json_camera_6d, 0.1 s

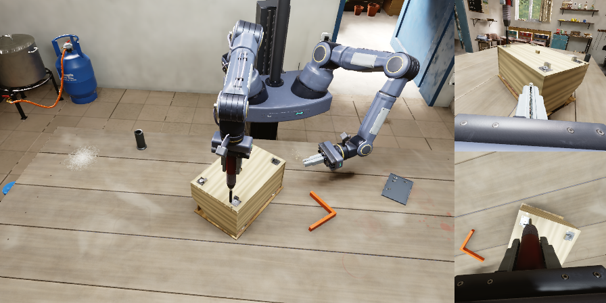R 13 52 1011, -1 74 67, -97 -17 18, 32. L 302 42 1262, -95 29 -9, -27 -65 71, 2. Base. Camera 1033, 1 -74 -67
{"right": {"position": [0.013, 0.052, 1.011], "rotation": [-0.249, 0.653, -0.716, -0.968, -0.173, 0.180], "gripper": 0.032}, "left": {"position": [0.302, 0.042, 1.262], "rotation": [-0.146, -0.700, -0.699, -0.266, -0.653, 0.709], "gripper": 0.002}, "base": [0.000, 0.000, 0.000]}

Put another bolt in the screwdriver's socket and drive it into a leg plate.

{"right": {"position": [0.031, 0.025, 1.003], "rotation": [-0.248, 0.654, -0.715, -0.969, -0.171, 0.180], "gripper": 0.022}, "left": {"position": [0.302, 0.042, 1.262], "rotation": [-0.145, -0.701, -0.698, -0.266, -0.652, 0.710], "gripper": 0.000}, "base": [0.000, 0.000, 0.000]}
